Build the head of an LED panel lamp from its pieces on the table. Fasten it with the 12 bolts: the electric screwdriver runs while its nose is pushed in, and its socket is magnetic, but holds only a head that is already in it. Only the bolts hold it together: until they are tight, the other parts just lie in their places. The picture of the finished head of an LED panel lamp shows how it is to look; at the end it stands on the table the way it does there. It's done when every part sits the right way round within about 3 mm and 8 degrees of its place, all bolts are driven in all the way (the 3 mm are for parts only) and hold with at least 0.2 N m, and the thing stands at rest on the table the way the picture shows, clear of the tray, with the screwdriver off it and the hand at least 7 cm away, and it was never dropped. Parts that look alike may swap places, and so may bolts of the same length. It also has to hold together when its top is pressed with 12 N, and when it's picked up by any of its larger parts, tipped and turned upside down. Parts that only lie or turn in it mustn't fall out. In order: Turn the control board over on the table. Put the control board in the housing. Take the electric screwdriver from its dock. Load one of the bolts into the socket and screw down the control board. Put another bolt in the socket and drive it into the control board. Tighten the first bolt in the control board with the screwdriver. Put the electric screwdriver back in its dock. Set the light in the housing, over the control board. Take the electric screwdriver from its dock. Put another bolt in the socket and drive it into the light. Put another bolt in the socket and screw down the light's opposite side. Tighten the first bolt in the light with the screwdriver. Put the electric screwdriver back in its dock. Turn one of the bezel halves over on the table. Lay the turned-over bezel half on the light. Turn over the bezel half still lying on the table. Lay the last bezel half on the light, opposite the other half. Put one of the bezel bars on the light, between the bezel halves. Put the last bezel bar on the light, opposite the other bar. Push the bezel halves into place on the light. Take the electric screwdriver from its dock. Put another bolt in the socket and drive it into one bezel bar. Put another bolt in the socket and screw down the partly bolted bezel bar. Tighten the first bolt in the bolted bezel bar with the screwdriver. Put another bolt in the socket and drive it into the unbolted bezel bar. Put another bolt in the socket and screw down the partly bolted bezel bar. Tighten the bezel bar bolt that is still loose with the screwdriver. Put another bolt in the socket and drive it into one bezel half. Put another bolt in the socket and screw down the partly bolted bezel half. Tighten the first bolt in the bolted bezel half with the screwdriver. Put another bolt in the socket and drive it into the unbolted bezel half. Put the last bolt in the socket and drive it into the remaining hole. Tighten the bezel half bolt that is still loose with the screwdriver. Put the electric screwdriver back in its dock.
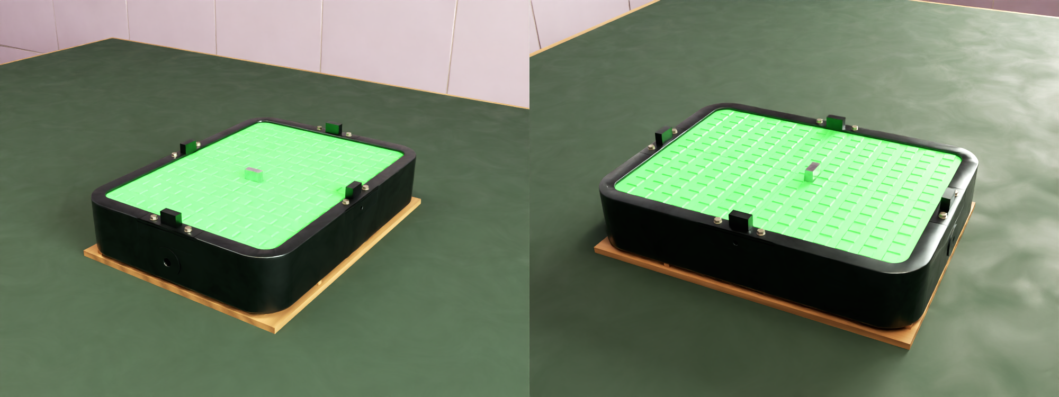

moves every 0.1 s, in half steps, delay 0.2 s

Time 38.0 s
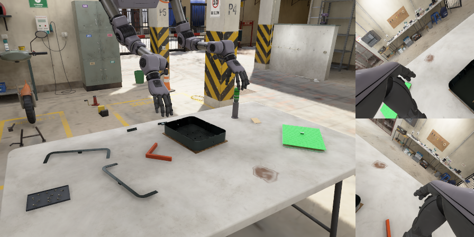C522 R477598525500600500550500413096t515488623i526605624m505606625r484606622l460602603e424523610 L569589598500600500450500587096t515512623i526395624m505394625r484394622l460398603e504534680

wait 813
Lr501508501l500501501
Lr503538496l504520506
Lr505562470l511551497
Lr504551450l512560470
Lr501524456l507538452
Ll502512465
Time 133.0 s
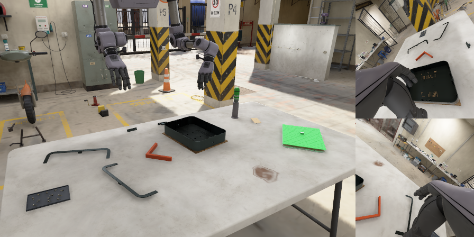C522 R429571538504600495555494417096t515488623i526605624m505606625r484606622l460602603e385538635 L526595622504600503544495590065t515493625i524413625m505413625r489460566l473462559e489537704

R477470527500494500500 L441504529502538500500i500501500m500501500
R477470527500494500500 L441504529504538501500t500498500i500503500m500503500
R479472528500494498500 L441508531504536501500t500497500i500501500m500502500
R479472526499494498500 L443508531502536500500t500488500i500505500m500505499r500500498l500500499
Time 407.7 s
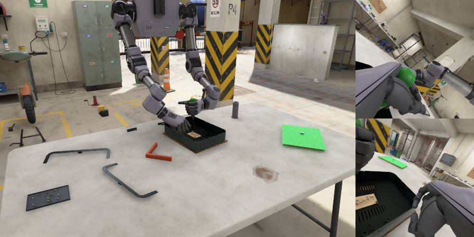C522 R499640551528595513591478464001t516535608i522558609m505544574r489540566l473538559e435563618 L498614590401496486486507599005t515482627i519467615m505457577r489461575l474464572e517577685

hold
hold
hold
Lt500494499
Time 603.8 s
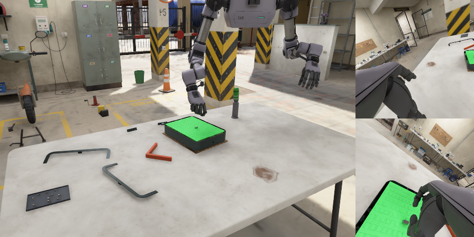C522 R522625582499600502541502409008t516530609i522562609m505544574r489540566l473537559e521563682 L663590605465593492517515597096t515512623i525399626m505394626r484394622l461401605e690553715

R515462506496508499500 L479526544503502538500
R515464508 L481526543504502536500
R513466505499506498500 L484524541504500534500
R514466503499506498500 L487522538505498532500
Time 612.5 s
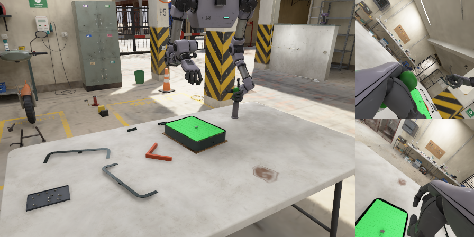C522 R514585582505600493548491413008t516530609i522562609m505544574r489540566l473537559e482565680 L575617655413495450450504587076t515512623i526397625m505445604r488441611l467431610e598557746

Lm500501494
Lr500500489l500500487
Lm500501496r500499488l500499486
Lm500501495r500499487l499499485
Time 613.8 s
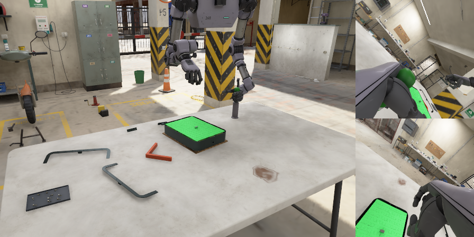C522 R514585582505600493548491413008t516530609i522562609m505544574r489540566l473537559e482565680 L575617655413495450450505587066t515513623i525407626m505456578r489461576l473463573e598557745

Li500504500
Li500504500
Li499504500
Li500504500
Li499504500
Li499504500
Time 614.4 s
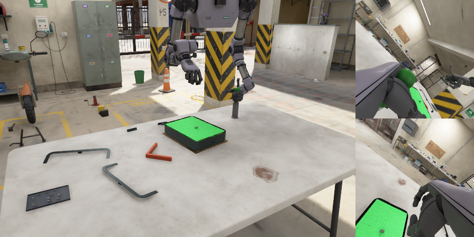C522 R514585582505600493548491413008t516530609i522562609m505544574r489540566l473537559e482565680 L575617655413495450450505587063t515513623i524413626m505456578r489461576l473463573e598557745

Li499504500
Li499504500
Li499505500
Li499505500
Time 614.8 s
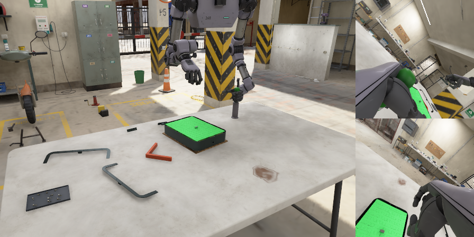C522 R514585582504600493548491413008t516530609i522562609m505544574r489540566l473537559e482565680 L575617655413495450450505587061t515513623i524418626m505456578r489461576l473463573e598557745

Li499505500
Li499506500
Li499506500
Li499506500
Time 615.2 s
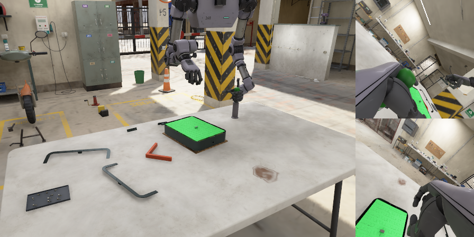C522 R514585582504600493548491413008t516530609i522562609m505544574r489540566l473537559e482565680 L575617655413495450450505587057t515513623i523425626m505456578r489461576l473463573e598557745

Li499506499
Li499506499
Li499505500
hold
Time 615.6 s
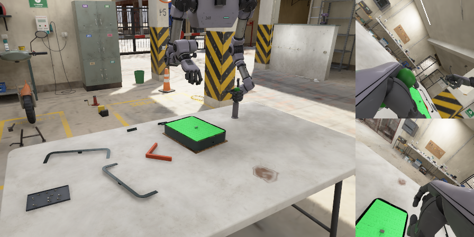C522 R514585582504600493548491413008t516530609i522562609m505544574r489540566l473537559e482565680 L575617655413495450450505587053t515513623i522433625m505456578r489461576l473463573e598557745

Li500504500
Li499505500
Li499505500
Li499505500
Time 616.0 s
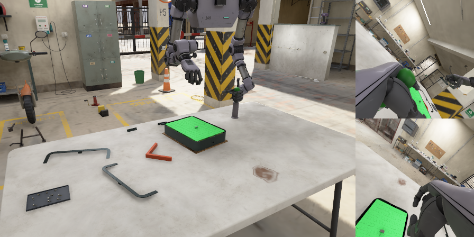C522 R514585582505600493548491413008t516530609i522562609m505544574r489540566l473537559e482565680 L575617655413495450450505587051t515513623i522438626m505456578r489461576l473463573e598557745

Li499505500
Li499505500
Li499506500
Lt500493502i500503499
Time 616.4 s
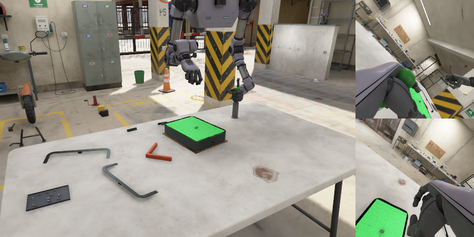C522 R514585582505600493548491413008t516530609i522562609m505544574r489540566l473537559e482565680 L575617655413495450450505587047t515512623i521444626m505456578r489461576l473463573e598557745

Lt500485504i499509496
Lt500475504i498517490
Lt501468502i499520486
Li499514489
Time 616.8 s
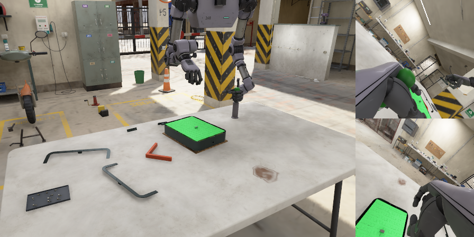C522 R514585582505600493548491413008t516530609i522562609m505544574r489540566l473537559e482565680 L575617655413495450450505587034t515504625i520455624m505456578r489461576l473464573e598557745

Lt500484500i500501499
Lt499491500i501493505
Lt499493500
Lt499494500i500499501
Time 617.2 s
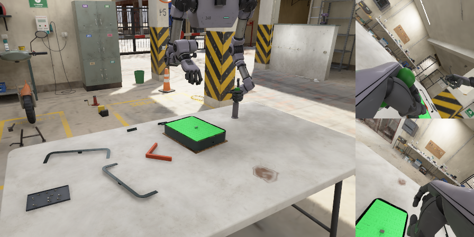C522 R514585582505600493548491413008t516530609i522562609m505544574r489540566l473537559e482565680 L575617655413495451450505587006t516483627i519468615m505456578r489461576l473464573e598557745

Lt499495500i500502499
hold
Lt498495500i500499500
L501498502t498494500i500498501
L500494502i500498502
L500482502
L500466500t499494500
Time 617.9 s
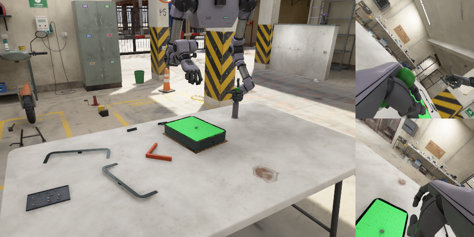C522 R514585582504600493548491413008t516530609i522562609m505544574r489540566l473537559e482565680 L575617655413495451450505587009t514484627i520464617m505456578r489461576l473464573e598557746

L500446498i500501499
L500432498
L500422500
L500418500i500499500
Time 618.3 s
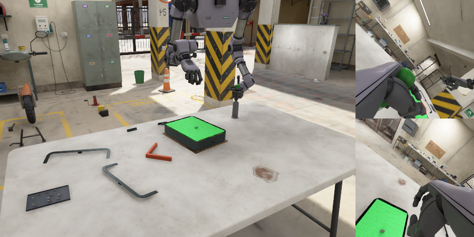C522 R514585582505600493548491413008t516530609i522562609m505544574r489540566l473537559e482565680 L575608655413495451450505587010t514484627i520463618m505456578r489461576l473464573e596553753

L500418500
L500424500
L498440500t502490500i500507495
L498454500
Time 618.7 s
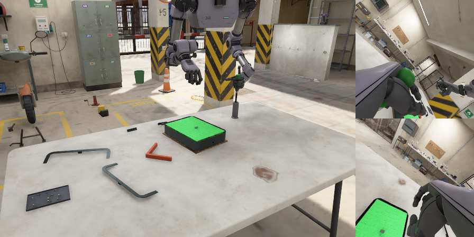C522 R514585582505600493548491413008t516530609i522562609m505544574r489540566l473537559e482565680 L575591655413495451450504587010t514484627i520463618m505456578r489461576l473464573e595545763

L500474498
Lt500491500i500499501
L500498500i500498502
Lt499492499
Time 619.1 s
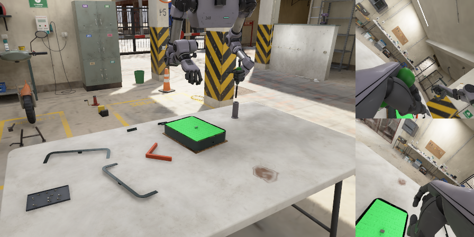C522 R514585582505600493548491413008t516530609i522562609m505544574r489540566l473537559e482565680 L575583655413495451450504587005t516482627i519468614m505456578r489461575l473464573e594543765

Li500501499
hold
Lt499494500
hold
Li500500501
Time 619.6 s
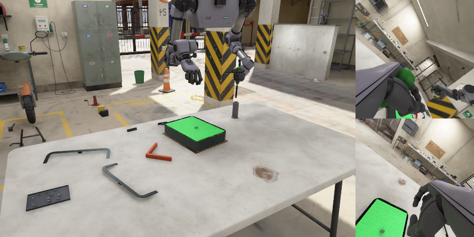C522 R514585582505600493548491413008t516530609i522562609m505544574r489540566l473537559e482565680 L575583655413494450450505587005t514481627i519467615m505456578r489461576l473464573e594543765

Li500499501
hold
Li500501499
hold
Lt499493500
hold
Li500500501
hold
hold
Li500502498
hold
Li500501499
Li500499501
hold
hold
Li500501499
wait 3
Li500500501
hold
hold
Li500502498
hold
Li500501499
Li500499501
Lt499492499
hold
Li500501499
Lt499495500
